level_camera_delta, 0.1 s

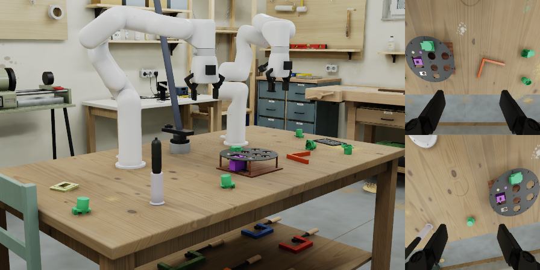R 9 188 1837, 0 100 1, 89 0 47, 83. L 328 182 2085, 0 100 0, 72 0 70, 89. Camera 498, 0 18 98, 100 0 0

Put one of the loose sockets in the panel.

R510531475502525500475
